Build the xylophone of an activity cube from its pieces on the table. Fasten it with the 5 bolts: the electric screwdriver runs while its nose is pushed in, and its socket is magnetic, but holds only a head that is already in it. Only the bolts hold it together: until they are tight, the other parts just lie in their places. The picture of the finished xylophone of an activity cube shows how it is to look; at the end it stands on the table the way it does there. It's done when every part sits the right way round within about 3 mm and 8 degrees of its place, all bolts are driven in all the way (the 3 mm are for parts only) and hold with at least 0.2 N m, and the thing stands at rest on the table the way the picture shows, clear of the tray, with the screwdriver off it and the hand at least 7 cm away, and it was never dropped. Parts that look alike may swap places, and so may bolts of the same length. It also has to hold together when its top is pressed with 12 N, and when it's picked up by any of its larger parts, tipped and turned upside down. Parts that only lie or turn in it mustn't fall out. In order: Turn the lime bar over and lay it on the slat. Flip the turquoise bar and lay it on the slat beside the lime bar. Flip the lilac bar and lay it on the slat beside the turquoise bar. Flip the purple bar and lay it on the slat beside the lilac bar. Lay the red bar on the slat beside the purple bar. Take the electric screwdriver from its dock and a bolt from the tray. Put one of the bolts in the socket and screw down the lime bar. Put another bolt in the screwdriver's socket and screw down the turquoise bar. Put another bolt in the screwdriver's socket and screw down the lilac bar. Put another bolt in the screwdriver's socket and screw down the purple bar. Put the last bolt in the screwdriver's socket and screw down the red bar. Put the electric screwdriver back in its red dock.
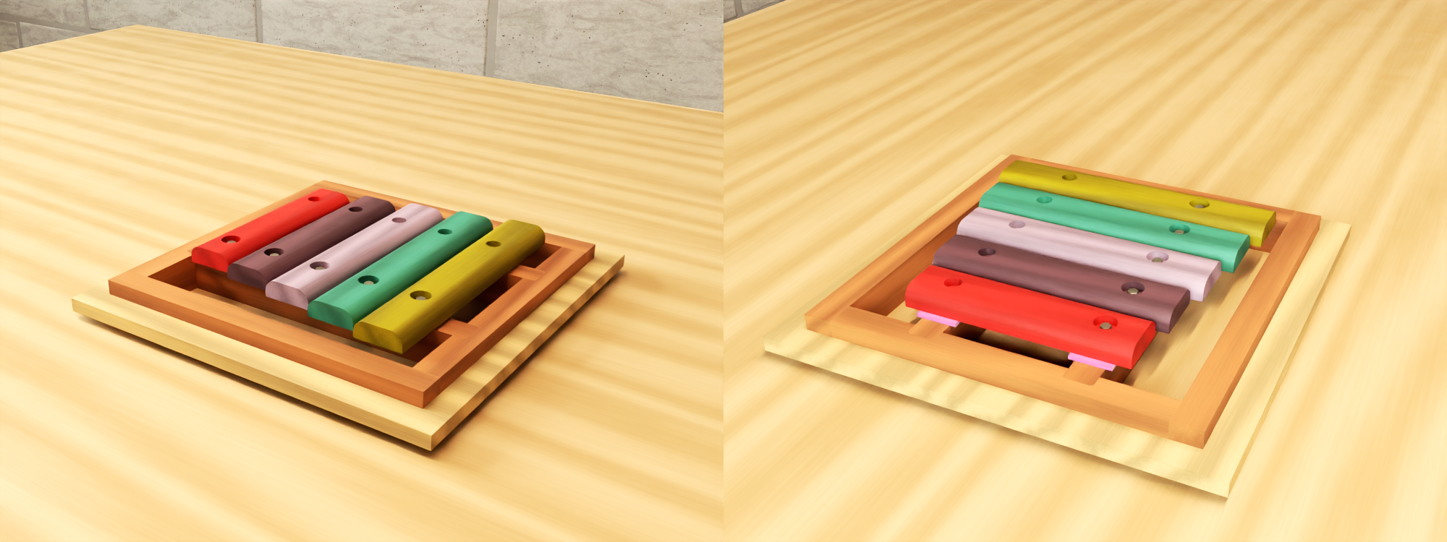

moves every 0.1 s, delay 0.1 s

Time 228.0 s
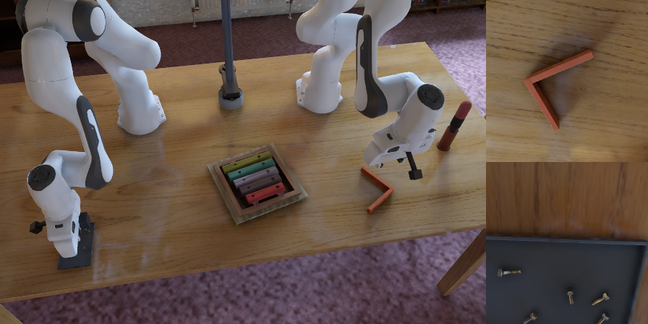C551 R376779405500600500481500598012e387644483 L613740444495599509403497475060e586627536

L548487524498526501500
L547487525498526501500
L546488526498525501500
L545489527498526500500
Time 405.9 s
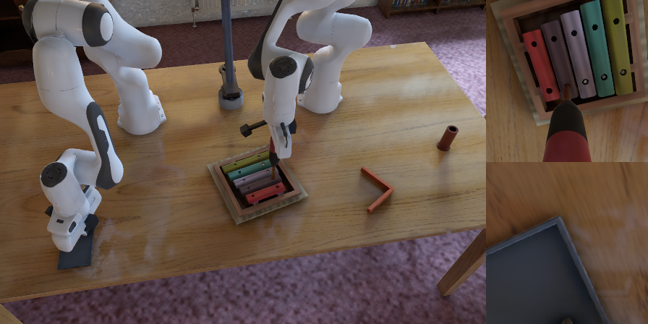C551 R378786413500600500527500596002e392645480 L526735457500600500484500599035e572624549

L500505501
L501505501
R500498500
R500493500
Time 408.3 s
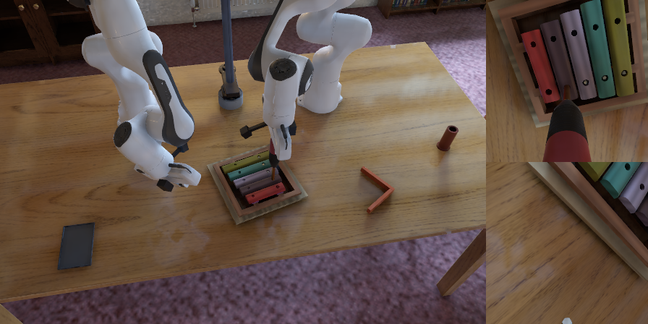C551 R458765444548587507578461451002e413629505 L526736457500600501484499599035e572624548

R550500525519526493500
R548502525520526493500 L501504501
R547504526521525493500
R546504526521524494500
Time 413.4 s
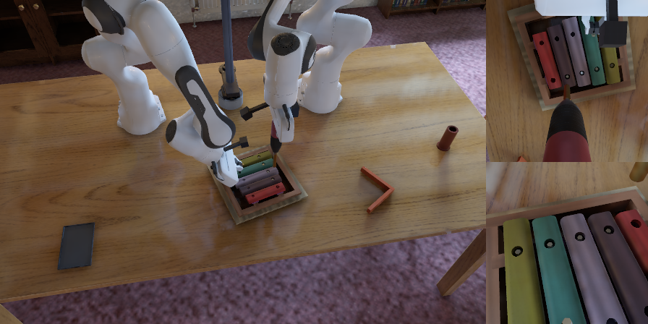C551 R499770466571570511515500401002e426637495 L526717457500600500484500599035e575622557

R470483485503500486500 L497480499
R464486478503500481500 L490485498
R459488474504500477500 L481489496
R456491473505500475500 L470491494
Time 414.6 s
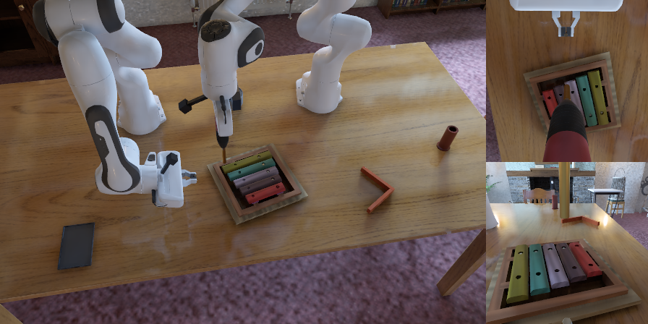C551 R464760446598515515515500401002e400642483 L484704449501600500484500599035e564628538

R500501500 L459502493
L468504495
L477507496
L485508497
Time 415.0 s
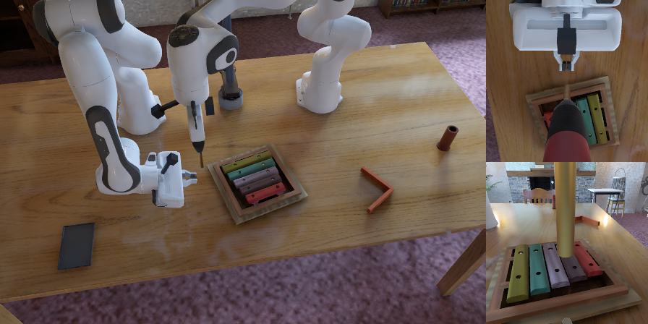C551 R464760446598515515515500401002e400642482 L468706446501600500484500599035e556635528

L490508498
L495504499
hold
hold
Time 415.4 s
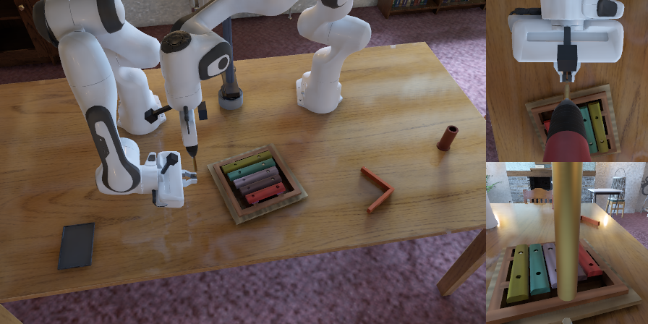C551 R464760446598515515515500401002e400642482 L464709446500600500484500599035e553638525

hold
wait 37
L500500500
L499505500
L499511500
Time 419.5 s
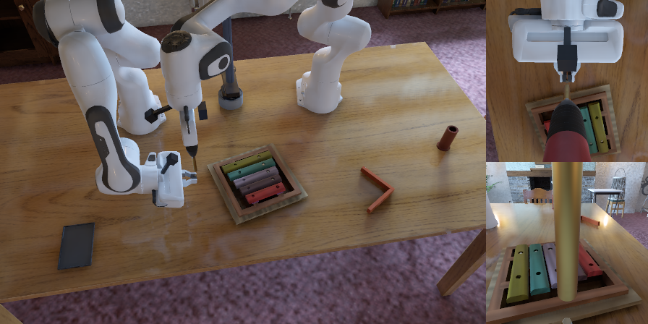C551 R464760446598515515515500401002e400642482 L464709446500600500484500599035e553638525

L499512500
L500509500
R500499500 L500506500
L500505500
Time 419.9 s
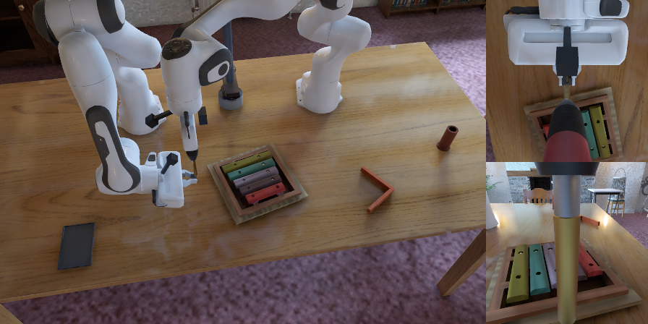C551 R464760446598515515515500401002e400642482 L464714446500600500484500599035e552638524

L500504500
L500506500
L500506500
L500506500
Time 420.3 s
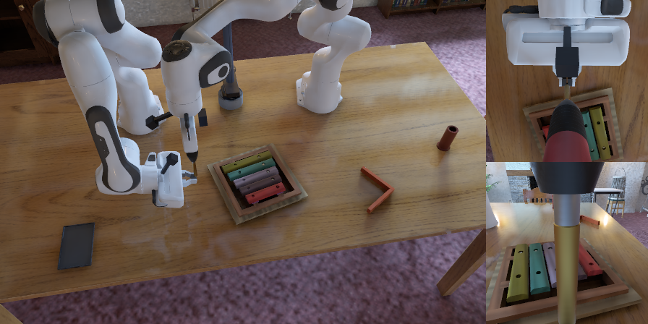C551 R464761446598516515515500401002e400642482 L464715446500600500484500599035e552639524

R500498500500500499500
hold
L501502500
L500500500
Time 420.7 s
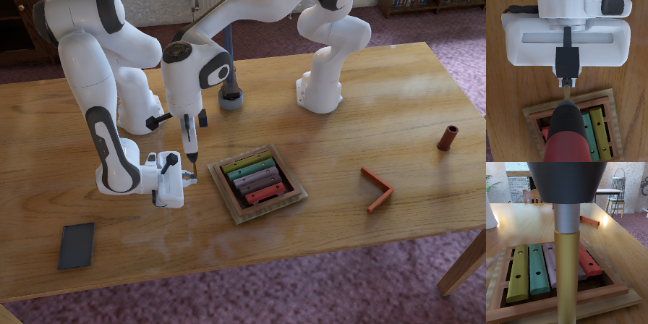C551 R464761446598515515515500401002e400642482 L464716446500600500484500599035e552639524

L500499500
L500499500
hold
hold
hold
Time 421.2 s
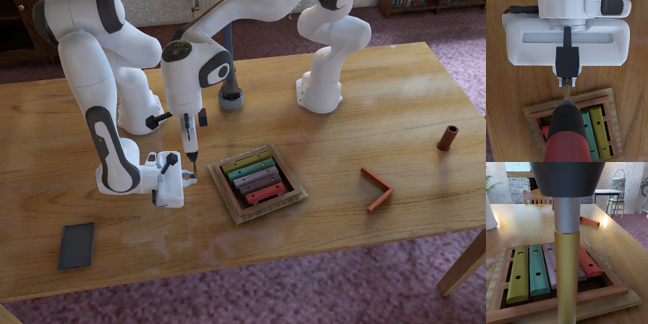C551 R464760446598515515515500401002e399642482 L464715446500600500484500599035e552639524

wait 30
R500500500500500500514
hold
hold
hold
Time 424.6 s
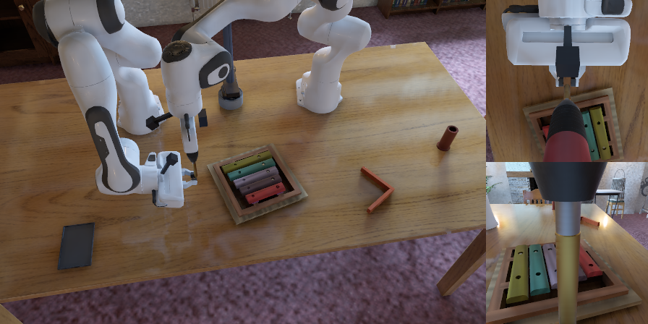C551 R464760446598515515515500401016e399642482 L464715446501600500484500599035e552639524

R500500500
hold
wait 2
R498500500 L501497500
R492499499 L502493500
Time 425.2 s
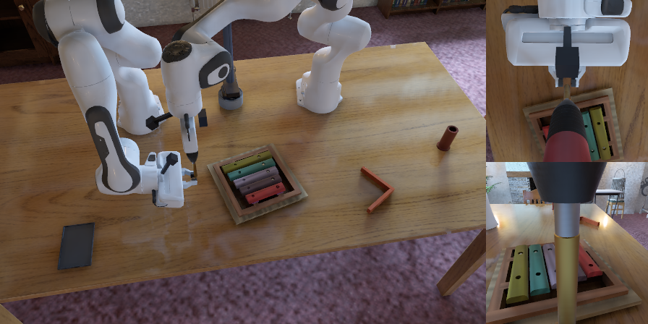C551 R464760446598515515515500401016e400642482 L464715446500600500484500599035e552639524

R485497497 L505491500
R477496496 L514492500
R475496496 L526496501
R482497497 L540499501
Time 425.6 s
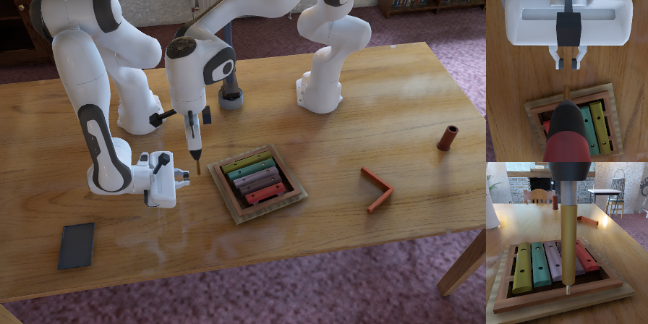C551 R457759445598515515515500401016e398641483 L468713446500600500484500599035e554637525

R492498499 L549501502
L554503502
R499500500 L555505503
L557508504
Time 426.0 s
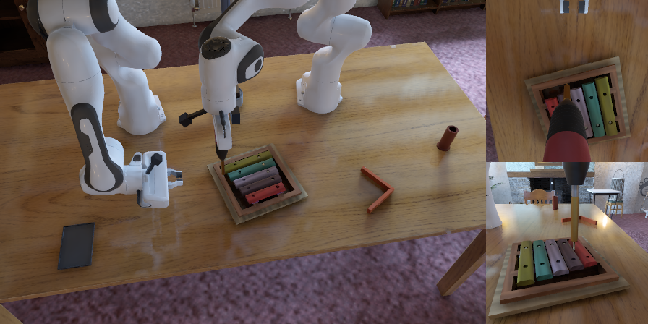C551 R454758444598515515515500401016e396641484 L489714447500600500485500599035e562630534

L557510505
L556512504
L553512503
L550512502
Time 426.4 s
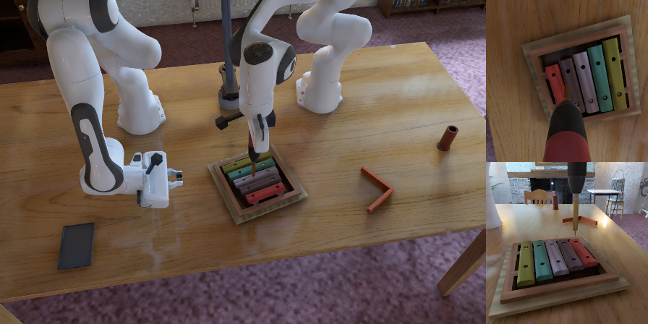C551 R454758444598515515515500401016e396641484 L512719448500600500485500599035e569625544

L543512502
L532512501
L520512500
L509512500
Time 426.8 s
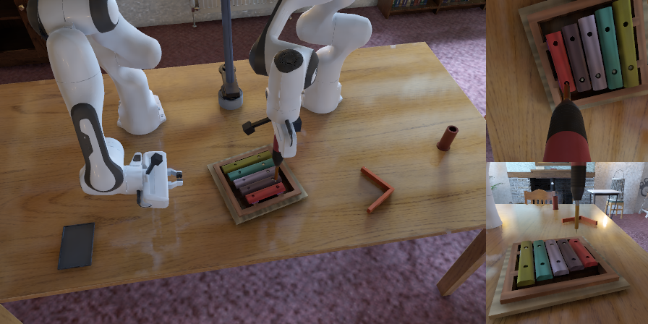C551 R454758444598515515515500401016e396641484 L529724449500600500484500599035e573624548

L503511500
L500505500
L499501500
hold
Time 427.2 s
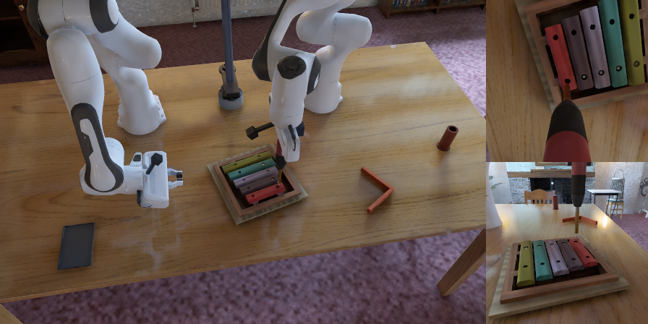C551 R454758444598515515515500401016e396641484 L530728449500600500484500599035e573624547

hold
hold
hold
hold
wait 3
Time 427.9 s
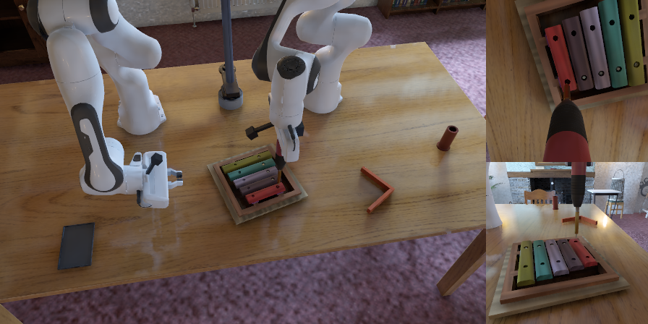C551 R454758444598515515515500401016e396641484 L530728449500600500484500599035e573624547

hold
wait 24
L500502500
L500506500
L500508501
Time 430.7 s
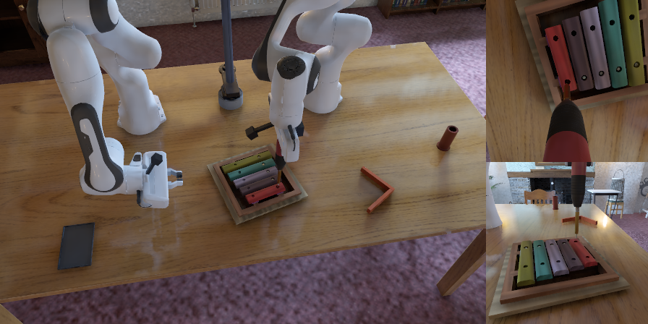C551 R454758444598515515515500401016e396641484 L530729449500600500484500599035e573624546

L500507500
L500506500
L500505500
L500504500
